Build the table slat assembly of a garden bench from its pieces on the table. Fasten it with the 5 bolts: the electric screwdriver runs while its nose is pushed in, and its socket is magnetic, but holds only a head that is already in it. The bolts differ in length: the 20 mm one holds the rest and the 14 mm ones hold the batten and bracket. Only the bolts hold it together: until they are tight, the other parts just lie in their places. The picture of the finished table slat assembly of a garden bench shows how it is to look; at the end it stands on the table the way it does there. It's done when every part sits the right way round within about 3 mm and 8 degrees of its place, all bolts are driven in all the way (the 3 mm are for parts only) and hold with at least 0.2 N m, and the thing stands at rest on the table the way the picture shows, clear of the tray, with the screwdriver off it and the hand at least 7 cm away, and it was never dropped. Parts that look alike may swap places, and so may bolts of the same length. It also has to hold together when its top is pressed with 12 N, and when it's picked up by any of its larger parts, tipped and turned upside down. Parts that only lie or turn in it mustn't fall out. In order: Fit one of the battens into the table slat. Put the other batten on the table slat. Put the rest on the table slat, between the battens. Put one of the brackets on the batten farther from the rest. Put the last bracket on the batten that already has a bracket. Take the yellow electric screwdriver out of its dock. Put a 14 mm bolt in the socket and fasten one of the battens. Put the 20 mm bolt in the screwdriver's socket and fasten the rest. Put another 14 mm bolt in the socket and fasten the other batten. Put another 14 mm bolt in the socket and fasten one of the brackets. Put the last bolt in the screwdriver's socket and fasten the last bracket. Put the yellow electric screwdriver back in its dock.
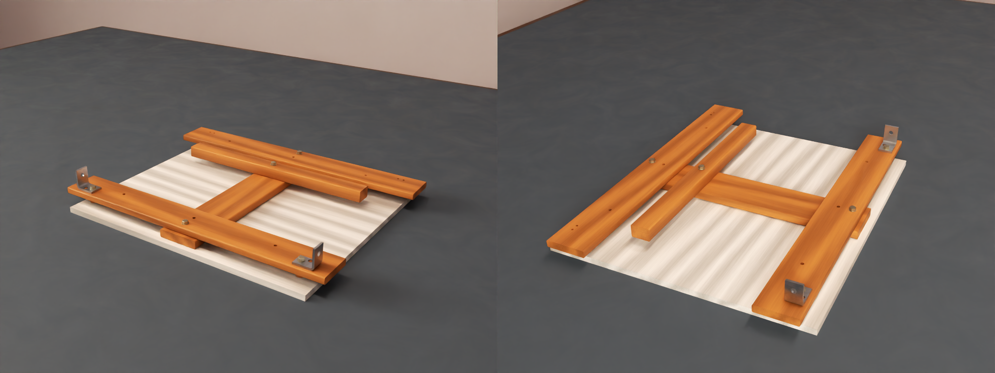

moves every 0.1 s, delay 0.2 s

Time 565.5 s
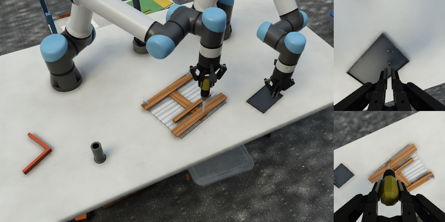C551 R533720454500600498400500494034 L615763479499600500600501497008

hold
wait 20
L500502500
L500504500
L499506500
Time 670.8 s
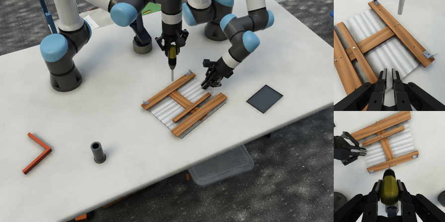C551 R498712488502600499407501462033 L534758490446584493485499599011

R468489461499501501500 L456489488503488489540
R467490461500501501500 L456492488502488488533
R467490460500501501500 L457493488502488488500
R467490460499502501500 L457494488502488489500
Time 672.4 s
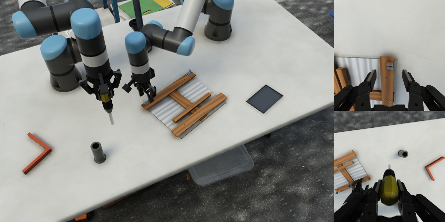C551 R441699419501600499405500469033 L473759472508599492433512573058

R480507474
R487509483
R494510492 L500500499
R498508498
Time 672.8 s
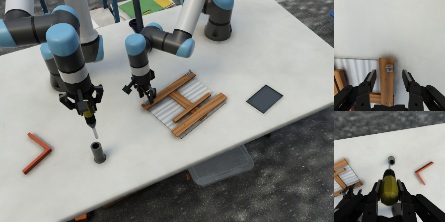C551 R430701406501600499404501470033 L473761472508599491433512573058

R500505501
hold
R500500501
hold
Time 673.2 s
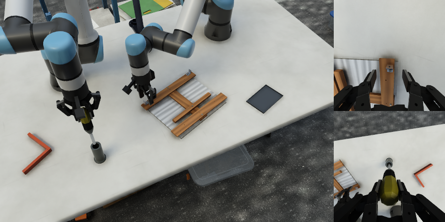C551 R429704405501600499404500471033 L473761471508599491433512573058

hold
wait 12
R500501500
R501503500
R501506500
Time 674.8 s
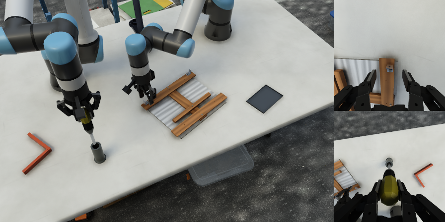C551 R429705405501600499404500471033 L473761471508599491433512573058

R500509500
R500513500
R500516500
R500516500
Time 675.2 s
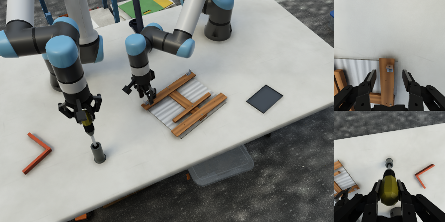C551 R429709405501600499404500471033 L473761471508599491433512573058

R500517501
R500515500
R500515500
R500513500
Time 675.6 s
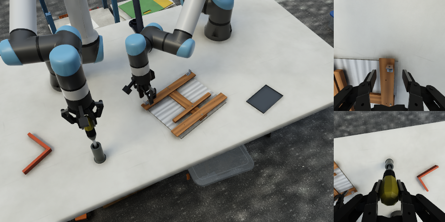C551 R429717405501600499404500470033 L473761471508599491433512573058

R500512500
R500511500
R500511500
R500511500
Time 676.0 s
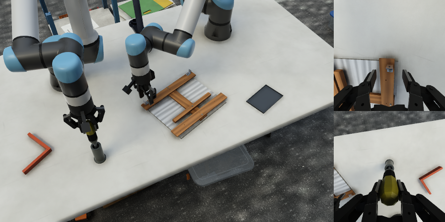C551 R429723405501600499404500471033 L473761471508599491433512573058

R500511500
R500510500
R500508500
R500506501
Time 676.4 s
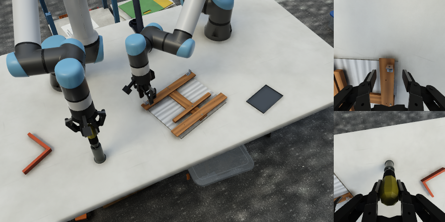C551 R429728405501600499404500471033 L473761471508599491433512573058

R500503500
hold
R500500500
R500501500
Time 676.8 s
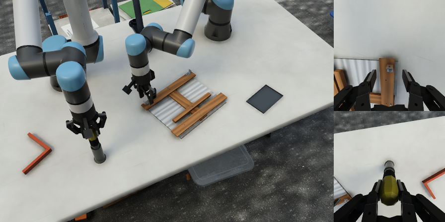C551 R429730405501600499404500470033 L473761471508599491433512573058

hold
hold
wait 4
R500501500500500500515
hold
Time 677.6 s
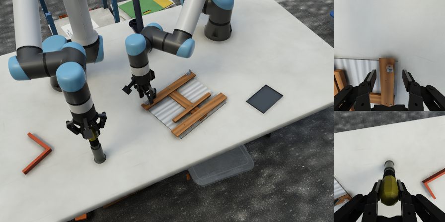C551 R429730405501600499404500471033 L473761471508599491433512573058

hold
hold
hold
R500499500
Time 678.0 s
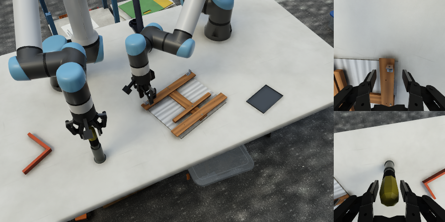C551 R429731405501600499404500471049 L473761471508599491433512573058

R500497500
R501492499
R501488499
R501484500
R500481501
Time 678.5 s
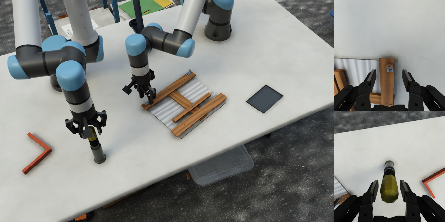C551 R429727405501600499404500470049 L473761471508599491433512573058

R499476501
R499471501
R500471501
R500475500
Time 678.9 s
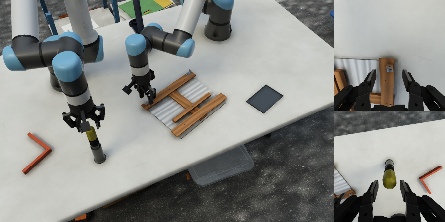C551 R429717405501600499404500471049 L473761471508599491433512573058

R500483500
R500490500
R500496500
hold
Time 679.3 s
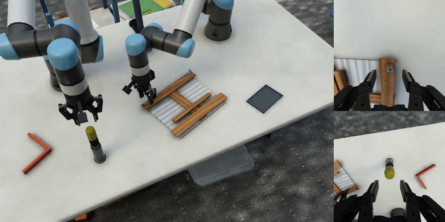C551 R429709406501600499404500471049 L473761471508599491433512573058

hold
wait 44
L500502500
L500504500
L501508499
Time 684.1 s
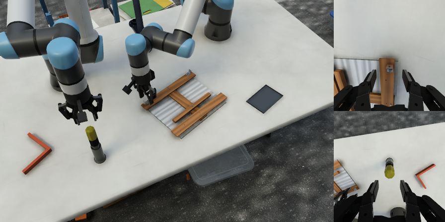C551 R429709405501600499404500471049 L473761471508599491433512573058

L501510499
L501511499
L501510499
L501509499
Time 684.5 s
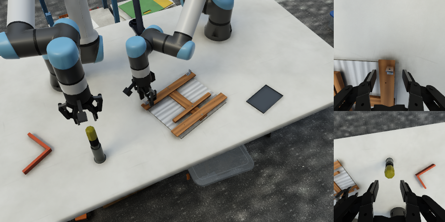C551 R429709405501600499404500471049 L473764471508599491433512573058

L501508499
L500505500
L500503500
L500502500
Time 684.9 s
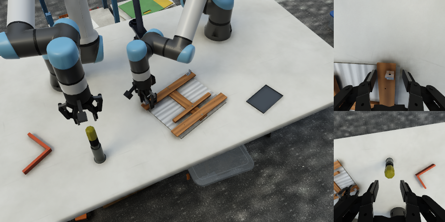C551 R429709405501600499404500471049 L474768471508599491433512573058

L501502500
hold
L500501500500500500487
hold
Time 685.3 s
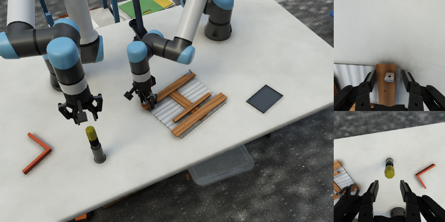C551 R429709405501600499404500471049 L474769471508599491433512573058

L500500500
hold
hold
hold
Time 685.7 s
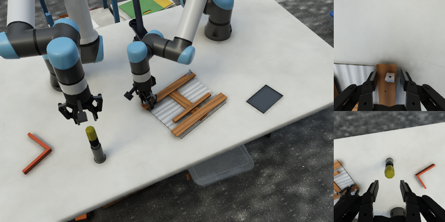C551 R429709405501600499404500471049 L474769471508599491433512573049

L500500500500500500506
hold
hold
hold
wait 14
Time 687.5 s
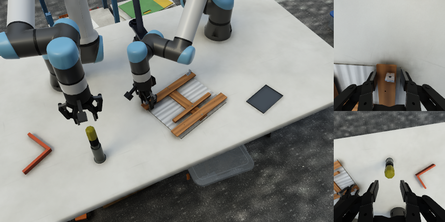C551 R429709405501600499404500471049 L474769471508599491433512573049

hold
hold
L500500500500500500514
L500500500500500500509
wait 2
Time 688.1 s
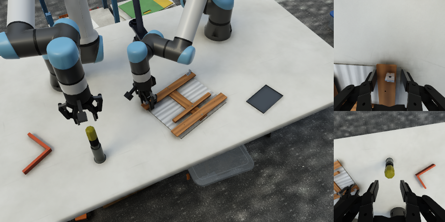C551 R429709405501600499404500471049 L474769471508599491433512573058

hold
hold
L500500500500500500487
hold
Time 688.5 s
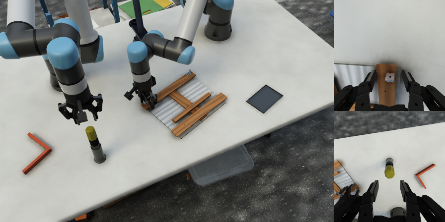C551 R429709405501600499404500471049 L474769471508599491433512573058

hold
hold
hold
L500500500500500500506
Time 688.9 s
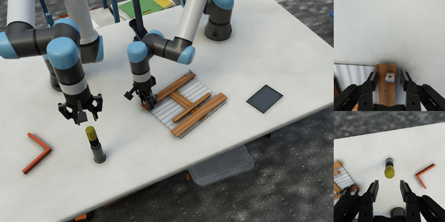C551 R429709405501600499404500471049 L474769471508599491433512573049

hold
hold
hold
hold
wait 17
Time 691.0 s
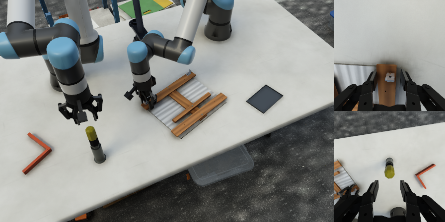C551 R429709405501600499404500471049 L474769471508599492433512573049

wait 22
L500500500500500500515
L500500500500500500509
hold
hold
hold
L500498500
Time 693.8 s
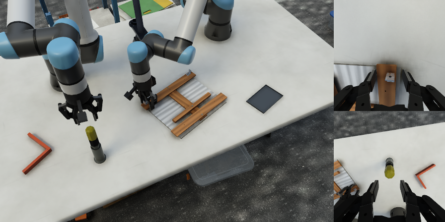C551 R429709405501600499404500471049 L474769471508599492433512573058

L499495501
L499490501
L499486502
L502478506
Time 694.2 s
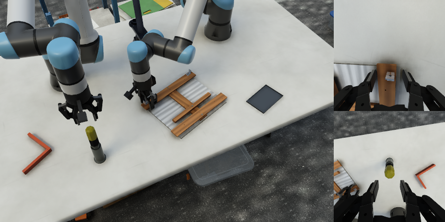C551 R429709405501600499404500471049 L473767471508599492433512573058

L507470511
L518470520
L529477529
L534484535
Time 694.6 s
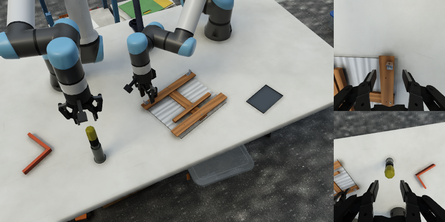C551 R429709405501600499404500470049 L476757475508599491433512573058

L536489537
L538493537
R500500500 L539497536
L540500537
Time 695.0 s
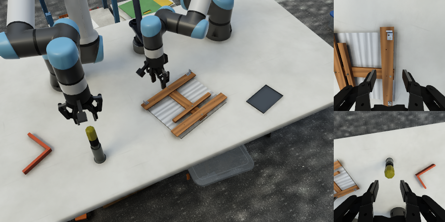C551 R429709405501600499404500471049 L491750489507599491433512573058

L540502538
L540505537
L538510534
L531515527
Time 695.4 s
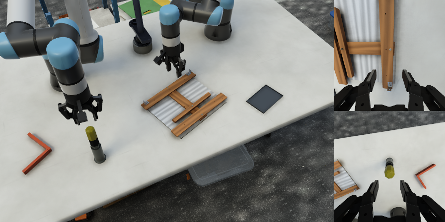C551 R429709405501600499404500471049 L508750505507599491433512573058

L521518517
L512517508
L506514502
L503509500
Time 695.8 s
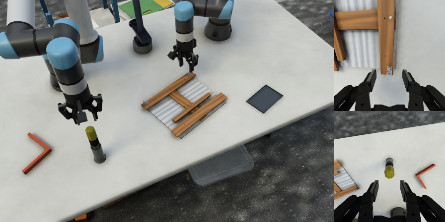C551 R429709405501600499404500471049 L520757515507599491433511573058

L501505500
hold
hold
hold
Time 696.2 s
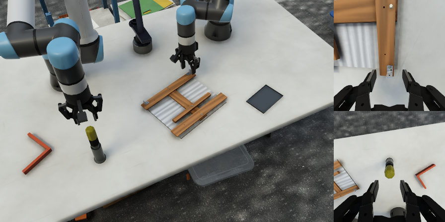C551 R429709405501600499404500470049 L521760515508599492433512573058

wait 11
L500501500
L500502500
L501504499
L501507499
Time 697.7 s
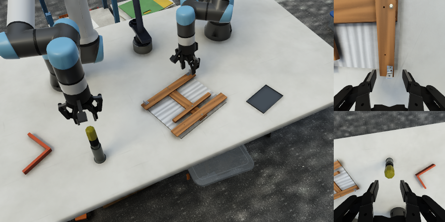C551 R429709405501600499404500471049 L521761515508599491433512573058

L501510499
L501512499
L501512499
L501509499
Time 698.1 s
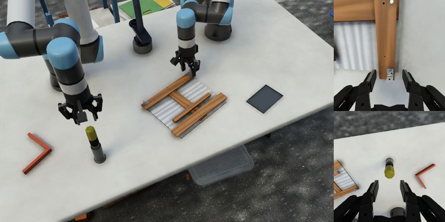C551 R429709405501600499404500471049 L521765515508599492433511573058

L501507499
L500505500
L500503500
L500502500
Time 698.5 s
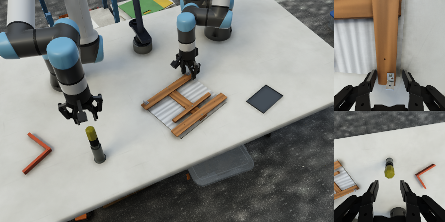C551 R429709405501600499404500470049 L521768515508599492433512573058

L500502500500500499495
hold
hold
hold
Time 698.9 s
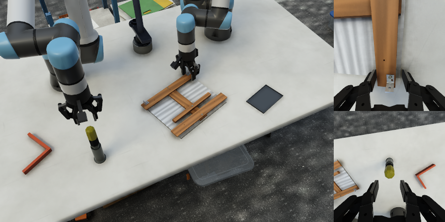C551 R429709405501600499404500471049 L521769515509599492433512573053

hold
hold
L500500500500500500494
hold
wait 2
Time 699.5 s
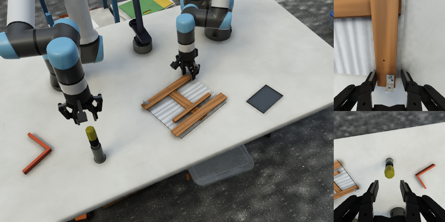C551 R429709405501600499404500471049 L521769515509599492433512573049

hold
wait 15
L500500500500500500503
hold
hold
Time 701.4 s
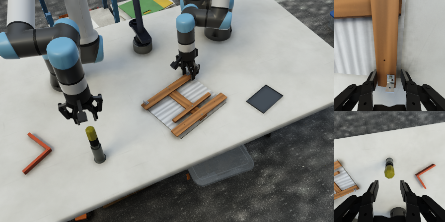C551 R429709405501600499404500471049 L521769515509599492433512573049

hold
L500500500499500500495
hold
hold
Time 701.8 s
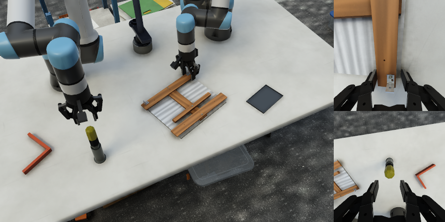C551 R429709405501600499404500471049 L521769515509599491433512573052

hold
hold
hold
hold
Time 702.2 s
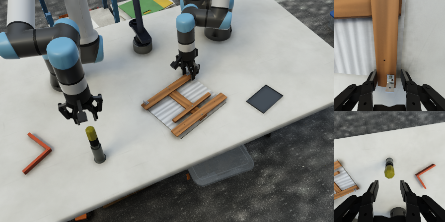C551 R429709405501600499404500471049 L521769515509599491433513573049

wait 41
L500500500500500500503
hold
hold
hold
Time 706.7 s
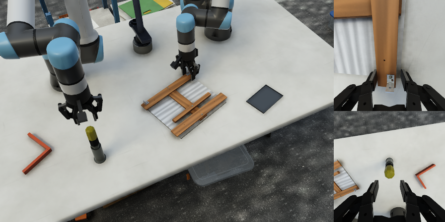C551 R429709405501600499404500471049 L521769515509599491433513573052

L500500500500500500494
hold
hold
hold
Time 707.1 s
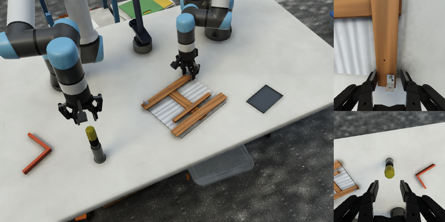C551 R429709405501600499404500471049 L521769515509599491433513573049

hold
hold
hold
hold
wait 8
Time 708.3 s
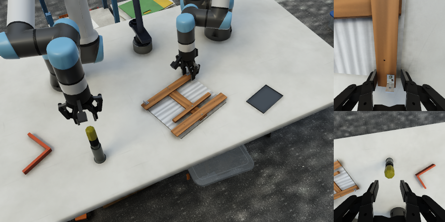C551 R429709405501600499404500471049 L521769515509599491433513573049

hold
hold
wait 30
L500500500500500500509
hold
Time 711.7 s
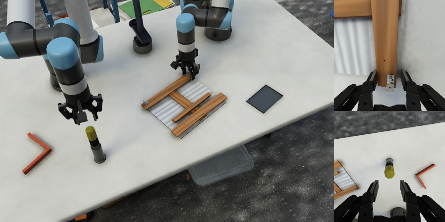C551 R429709405501600499404500471049 L521769515509599491433512573049

hold
hold
hold
L500498500
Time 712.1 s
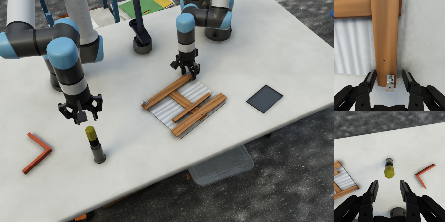C551 R429709405501600499404500471049 L521769515509599491433512573058

L500496500
L500491501
L499485502
L499475502501500501500
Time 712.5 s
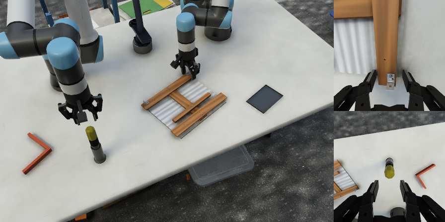C551 R429709405501600499404500470049 L521767515509599491433512573058

L499466501502500501500
L499458500503500502500
L499453499505500504500
L500458499505500504500
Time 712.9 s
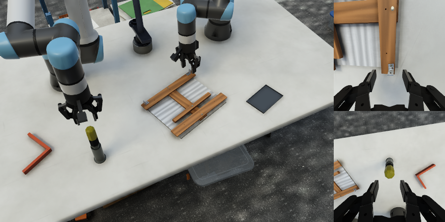C551 R429709405501600499404500471049 L521753515507600493433510573058

L501465499505500503500
L501477500504500503500
L501485500503500502500
L501492499
